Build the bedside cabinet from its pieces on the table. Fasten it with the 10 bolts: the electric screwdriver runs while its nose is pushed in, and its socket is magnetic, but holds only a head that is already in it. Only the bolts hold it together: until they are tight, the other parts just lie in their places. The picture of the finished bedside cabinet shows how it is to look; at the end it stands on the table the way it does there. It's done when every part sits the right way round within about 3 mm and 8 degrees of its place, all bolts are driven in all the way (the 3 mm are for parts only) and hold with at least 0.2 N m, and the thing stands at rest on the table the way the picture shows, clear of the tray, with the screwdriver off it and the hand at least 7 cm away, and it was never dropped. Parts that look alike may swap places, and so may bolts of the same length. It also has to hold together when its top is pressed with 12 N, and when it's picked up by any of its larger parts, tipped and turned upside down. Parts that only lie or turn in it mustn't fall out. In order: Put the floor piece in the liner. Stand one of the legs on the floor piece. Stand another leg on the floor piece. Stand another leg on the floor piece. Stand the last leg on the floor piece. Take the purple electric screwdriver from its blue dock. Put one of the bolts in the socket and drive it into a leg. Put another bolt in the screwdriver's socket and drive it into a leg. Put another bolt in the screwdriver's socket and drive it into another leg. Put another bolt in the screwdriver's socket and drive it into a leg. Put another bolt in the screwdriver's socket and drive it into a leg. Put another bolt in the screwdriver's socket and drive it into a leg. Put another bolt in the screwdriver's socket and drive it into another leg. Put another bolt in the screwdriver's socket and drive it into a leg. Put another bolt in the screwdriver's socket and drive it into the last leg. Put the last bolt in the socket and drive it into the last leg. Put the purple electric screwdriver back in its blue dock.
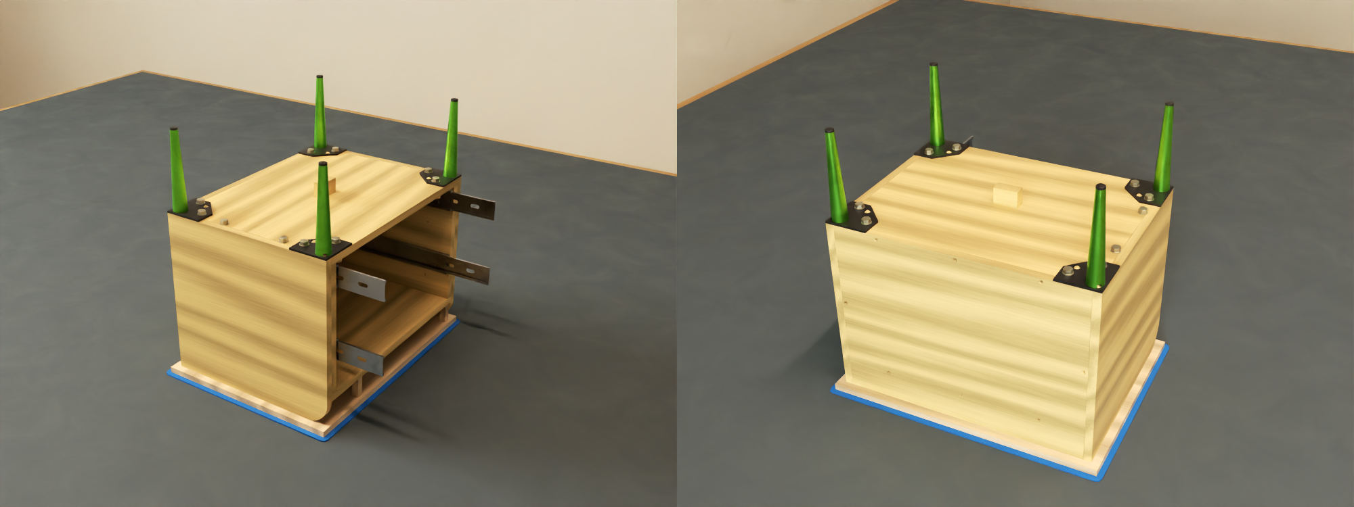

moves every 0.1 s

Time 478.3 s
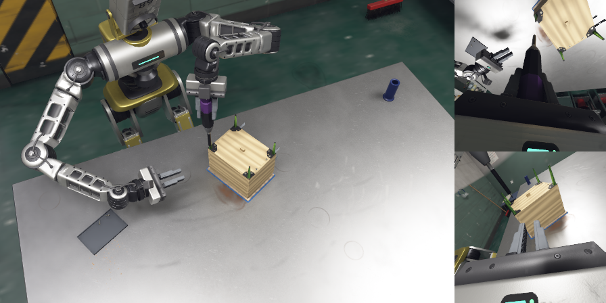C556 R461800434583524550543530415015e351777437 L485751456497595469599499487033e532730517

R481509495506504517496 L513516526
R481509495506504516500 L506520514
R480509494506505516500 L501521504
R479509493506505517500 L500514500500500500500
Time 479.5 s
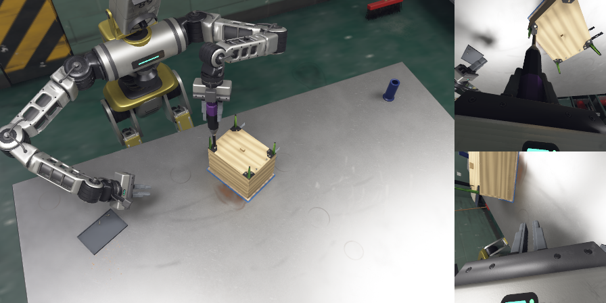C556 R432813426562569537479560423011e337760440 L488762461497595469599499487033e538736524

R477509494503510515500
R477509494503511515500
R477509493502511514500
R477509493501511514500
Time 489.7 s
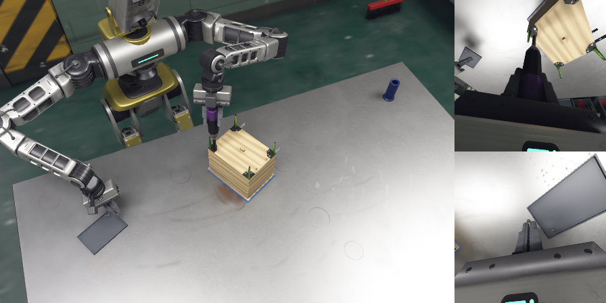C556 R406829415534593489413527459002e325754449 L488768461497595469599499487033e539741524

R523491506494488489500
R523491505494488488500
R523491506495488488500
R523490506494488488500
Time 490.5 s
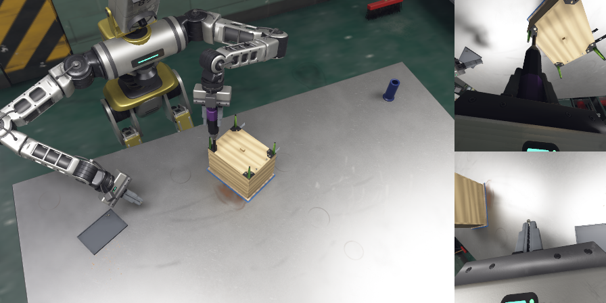C556 R427821421568573493448541425002e326756448 L488768461497595469599499487033e539741524

R524490508495488488500
R524490508494487489500
R523489507494488489500
R523489507494488488500
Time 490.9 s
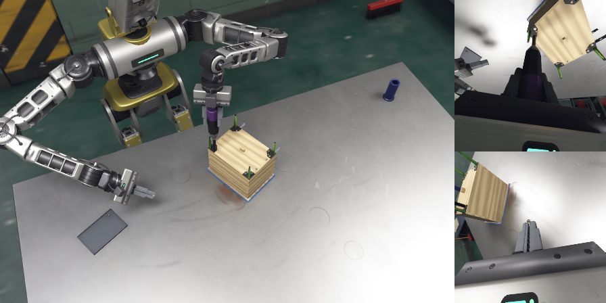C556 R438816424580560501471542414002e330759445 L488768461497595469599499487033e539741525

R522490508494488488500
R522490509494488488500 L500504500
R522490509493488488500e511514494
R522490509493488489500
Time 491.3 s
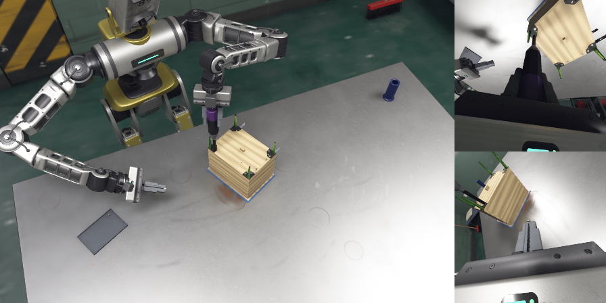C556 R448812428589545512495536407002e334765443 L488769461497595469599499487033e539742524

R522489508494488489500
R520489509494487488500
R519490508494488488500 L500504500
R518490508494488488500
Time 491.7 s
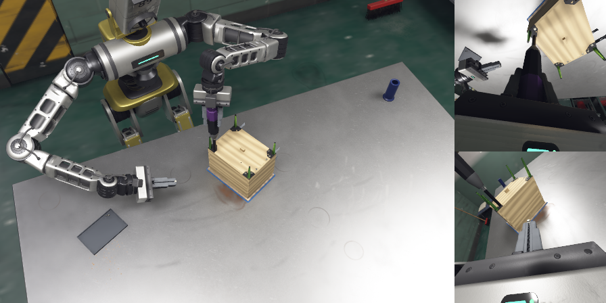C556 R457807432592530526518526405002e341774441 L488769461497595469599499487033e539742524

R518490508494488488500
R518491508494488488500
R517492508494488489500
R518493508494488489500
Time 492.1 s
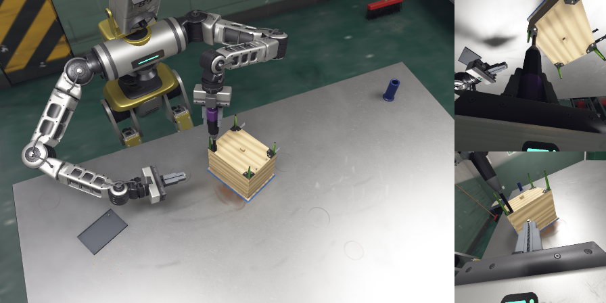C556 R465803435589517541540512409002e350782440 L488769461497595469599499487033e539742524

R520492510494489489500
R522494513496492492500
R524496513498495496500
R519498511
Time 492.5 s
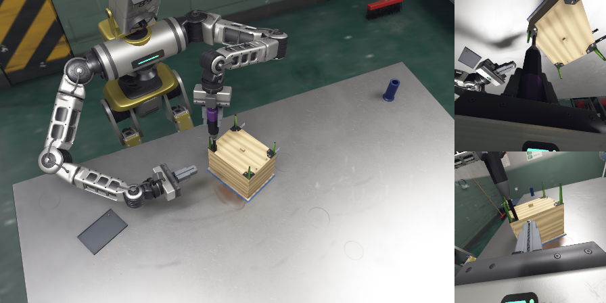C556 R475800440585509552552501415002e362787439 L488769461497595469599499487033e539742524

R510499506 L500504500
R504500502
R501500501
R500500500
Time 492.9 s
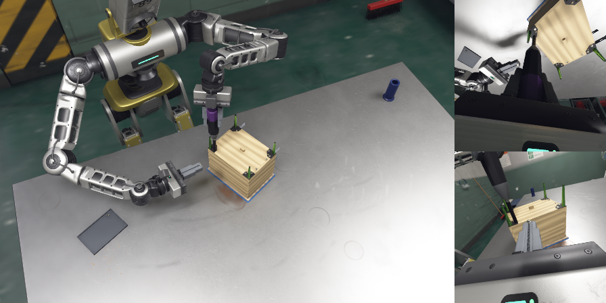C556 R478800442585509552552501415002e364788439 L488769461497595469599499488033e539742524

hold
hold
hold
hold
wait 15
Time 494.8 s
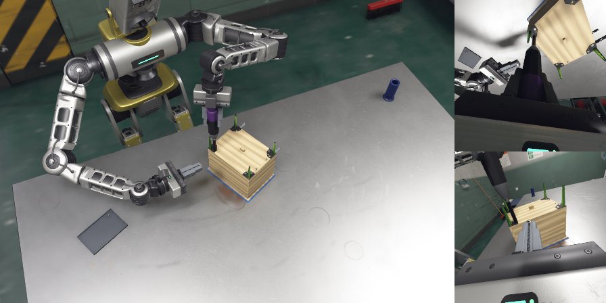C556 R477800442585509552552501415002e364788439 L488769461497595469599499487033e539742524

hold
hold
hold
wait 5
L500502500
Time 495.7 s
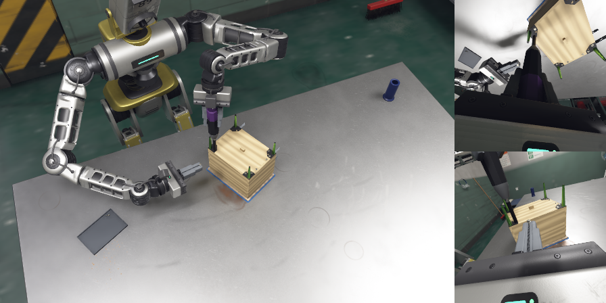C556 R477800442585509552552501415002e364788439 L488769461497595469599499487033e539742524

L500499500
L500495501
L500493501
L500488501
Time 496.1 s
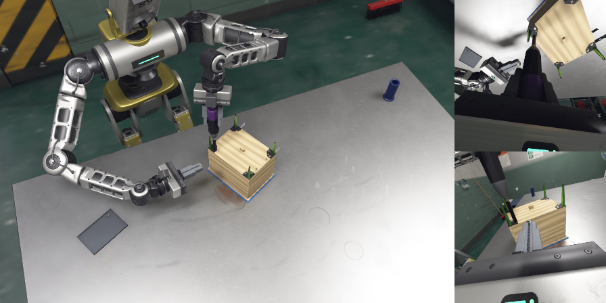C556 R478800442585509552552501415002e364788439 L488767461497595469599499487033e539742524

L500479501
L498475496
L492475483
L485478470e480482474
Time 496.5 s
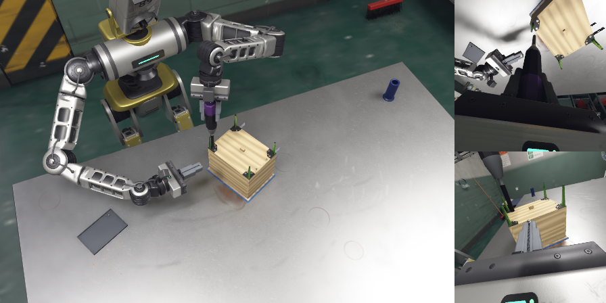C556 R478800442585509552552501415002e364788439 L486757456497595470599500487033e536736520

R500500500500500499500 L481483462
L481487461
R500500500 L484491466
L488493474
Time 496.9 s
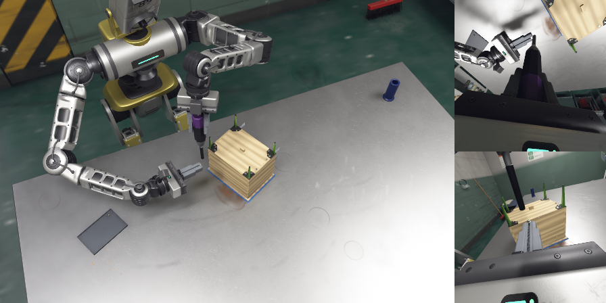C556 R478800442585509552552500415002e364788439 L478752441497595470599499487033e524730507

L494495485
L497497494
L499498498
hold
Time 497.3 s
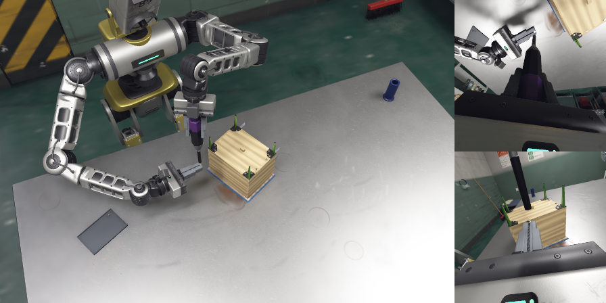C556 R478800442585509552552500415002e364788439 L477751438497595469599499487033e521729505

hold
hold
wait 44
R500499500500500500508
R500494498
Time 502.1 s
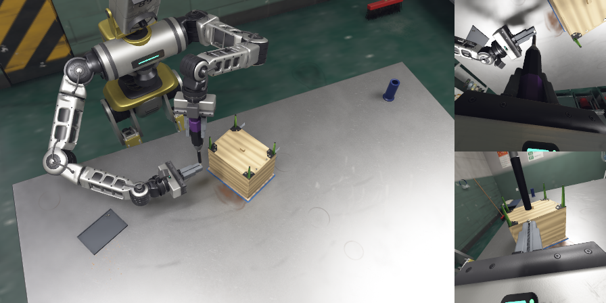C556 R478799442585509552552500415002e364788439 L477751438497595469599499487033e521729505

R501490495
R501490496499500500500
R500492498
R500493499
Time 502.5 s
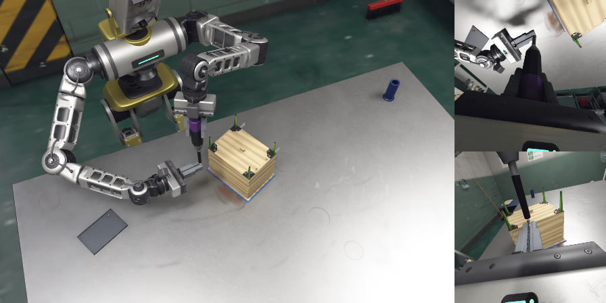C556 R478795440585509552552500415002e364786438 L477751438497595469599499487033e521729505

R500494500
R500495500
R500495500
R500494500
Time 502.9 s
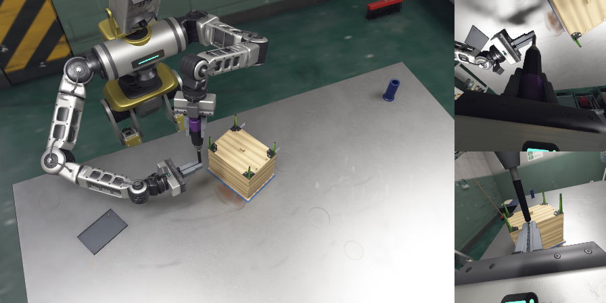C556 R478794440585510552552500415002e364785437 L477751438497595469599499487033e521729505

R500493501501500499500
R500493501502500496500
R501493501504500493500
R501494501504499494500 L500503500
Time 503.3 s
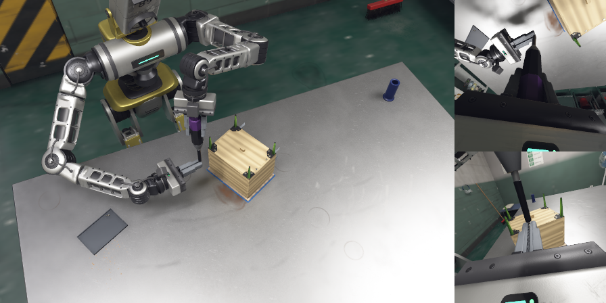C556 R478792441585504552552500415002e364786438 L477750438497595469599499488033e521729505

R501495500502500496500
hold
hold
hold
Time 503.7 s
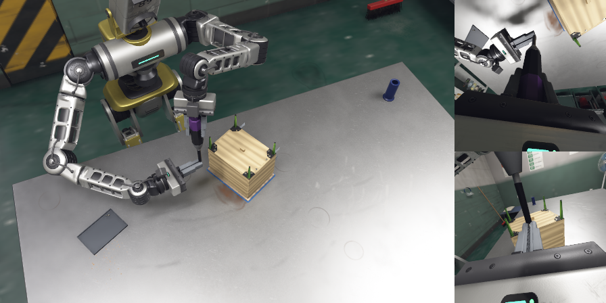C556 R478791441585501552552500415003e364788439 L477750438497595469599499488034e521729505

R500499500
R500501500501499499500
R500504501
hold
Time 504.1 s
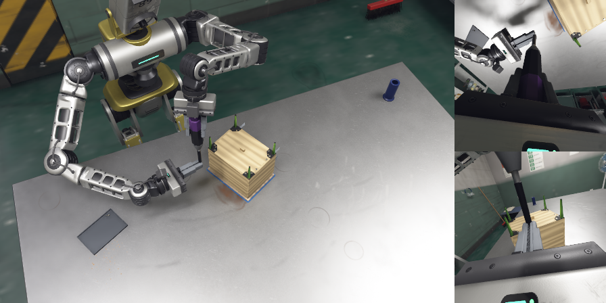C556 R478793441585501552552500415002e364788439 L477751438497595469599499487034e521729505

hold
hold
hold
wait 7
R500500500500500500514
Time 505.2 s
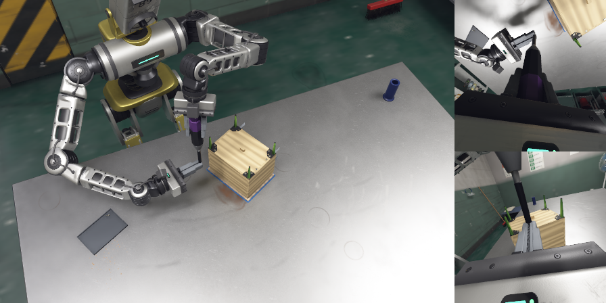C556 R478793441585501553553500415002e365789439 L477751438497595469599499487034e521729505

R500500500500500500510
R500500500
R497503499
R493506497
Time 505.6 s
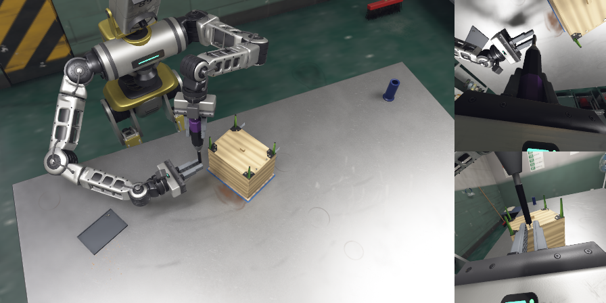C556 R477793440585501553553500415012e364789439 L477752438497595469599499487034e521730505

R486508492499501501500 L500491502
R477507488498501504500 L501482503
R473507489497502509500 L507483514
R474510492496503513503e474476496 L516493528e520499520
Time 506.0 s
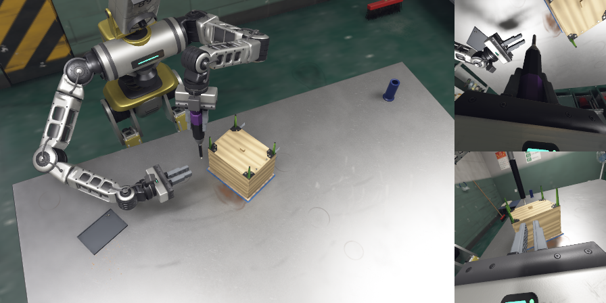C556 R467797436586511550550502413012e357785439 L479747442497595469599499487034e522727506

R475512493495503515500 L523501537e529501531
R475513493494503516495 L524504541e530499539
R473514493494504517500 L524504543
R472515494494504517500 L524504544
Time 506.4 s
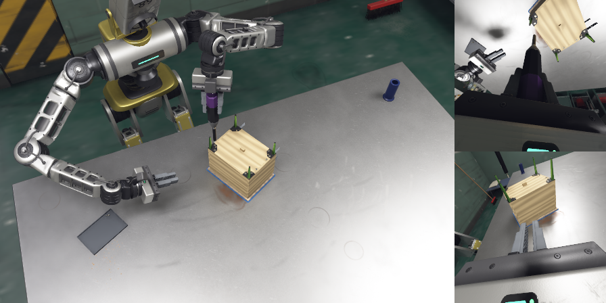C556 R455803433583536543544506410011e346775438 L490748460497595469599499488034e535728522

R471515493494503516500 L524505543e523509541
R469515493495503516500 L524506543
R468514493495503516500 L523506541
R468514492494503516500 L521508538
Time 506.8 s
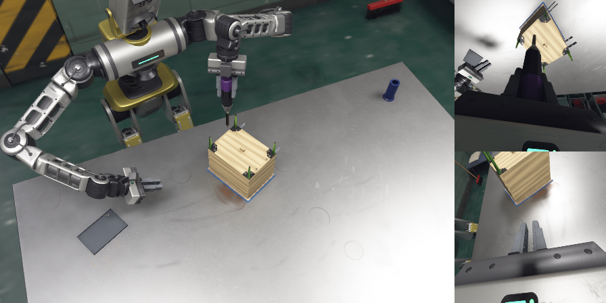C556 R442809430573559535537509408011e338766440 L500752478497595469599499488034e544733540

R468515492494504517500 L515514527
R467515492494504517500 L507522514
R466514491494503516500 L502521504
R466514492495503516500 L500513501
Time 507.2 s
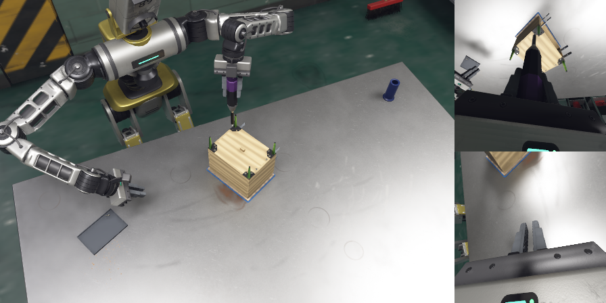C556 R427816426557578525529509405011e332761443 L503760484497595469599499487034e547739551

R467514492495504517500 L500506500
R467513492494504517500 L500504500
R467512492494503516500 L500502500
R467512492494503516500
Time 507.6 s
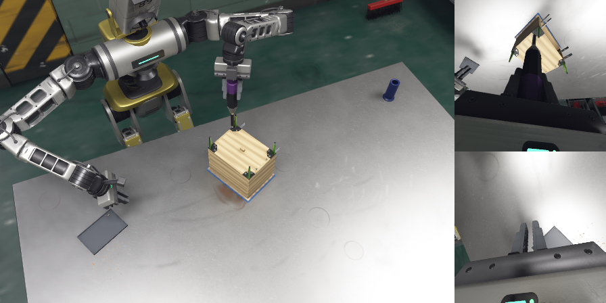C556 R414821423539591516523507403011e329758446 L504762484497595469599499487034e547740551

R469511492495504516500
R470510493495504517500
R470510493494503517500
R471511493494503516500
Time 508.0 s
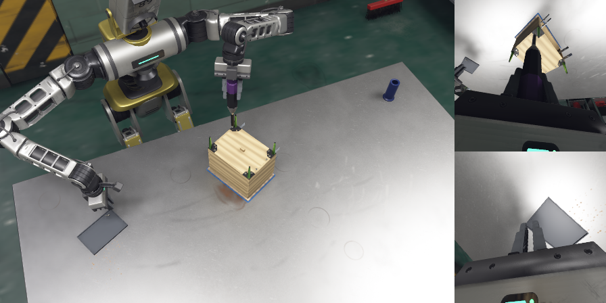C556 R398826419513599505515503401011e328757447 L504762484497595469599499487034e547740551

R476514494495503514500
R482518496497503511500 L500499500
R489516498498502506500e503500497
R496509499499500502500 Le500497502
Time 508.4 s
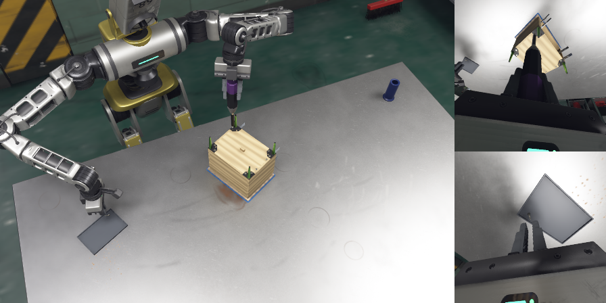C556 R391833417499600500511500401011e329758446 L504762484497595469599499487034e547741551

R499503500
hold
hold
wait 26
R500501500
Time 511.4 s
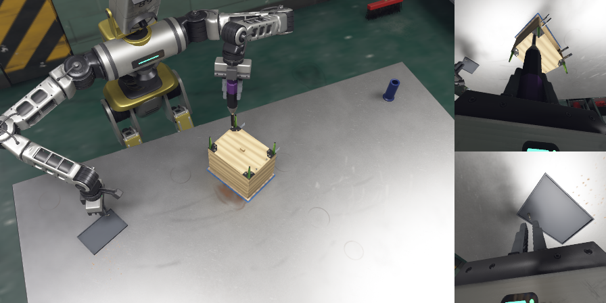C556 R391833417499600500512500401011e329757446 L504762484497595469599499487034e547740552

R502507500 L500502500
R503513500 L500505500
R503514501500499500500 L500505500
R502512501 L500503501
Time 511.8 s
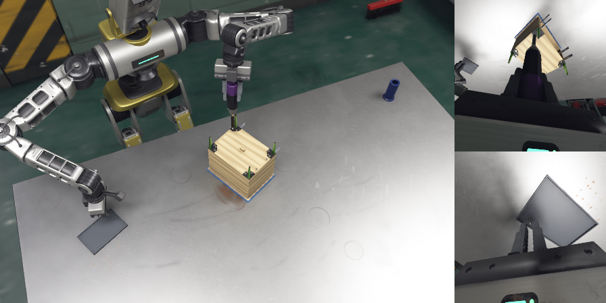C556 R392838418499600500512500401011e330759445 L504764484497595469599499487034e547741552

R501509500 L500501501
R500507500 L500501500
R500504501 L500502500
R500501500500500500497 L500504500
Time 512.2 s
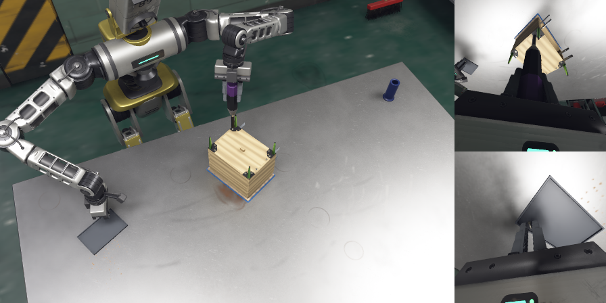C556 R392841418499600500513500401011e331760444 L504765484497595469599499487034e547741552

R500500500500500500504 L500506500
L500506500
R502500498 L500505500
R505500496
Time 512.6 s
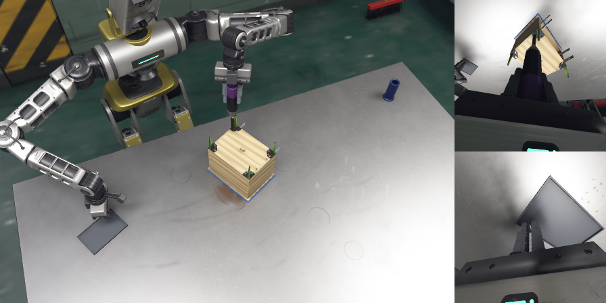C556 R393841418499600500513501401007e331760444 L504767484497595469599499487034e547742553

R506500495
R505500495
R503500497
R501500499500500500514
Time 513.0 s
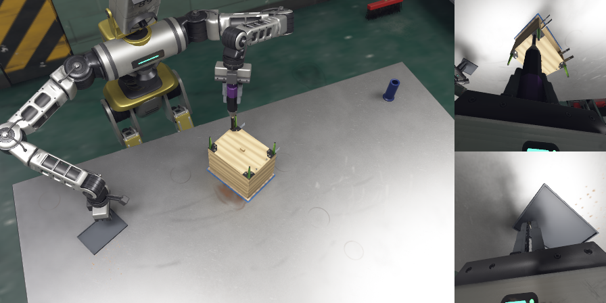C556 R395841416499600500513500401007e333761442 L504767484497595469599499487034e547742553

R500500500500500500504
hold
hold
hold
